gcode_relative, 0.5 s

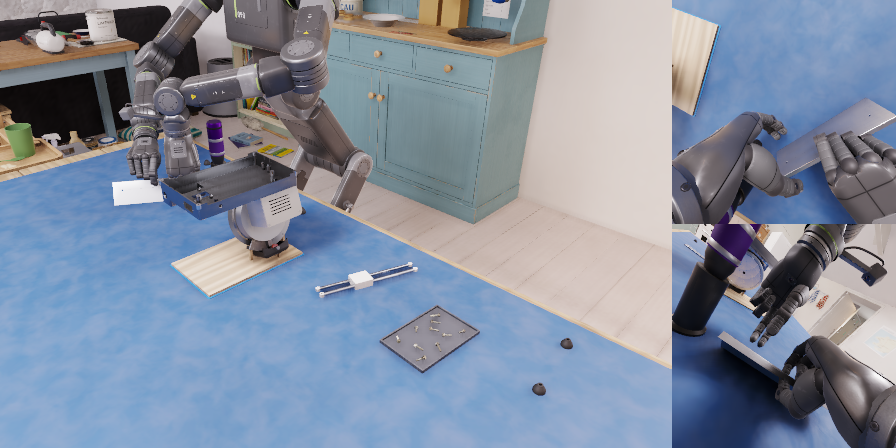R 499 129 28, 24 40 -89, 46 76 46, 0, tips 18 41 106, 19 53 107, 7 45 63, -10 43 56, -22 41 51. L 457 183 64, -34 -57 -75, -38 -65 66, 74, tips 15 -3 125, 24 -92 125, 7 -91 125, -10 -40 66, -21 -39 59. Base. Camera 1047 1339 621, -61 -62 -49, -71 70 0

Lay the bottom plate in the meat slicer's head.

T1 G91 G1 X2.9 Y-5.2 Z51.9 A-3.5 B-1.2 C-1.1 S0.0
T2 G91 G1 X14.3 Y23.3 Z61.4 A-3.2 B-2.6 C-0.2 S73.5
T2 M100 (thumb) -0.1 0.9 -0.2
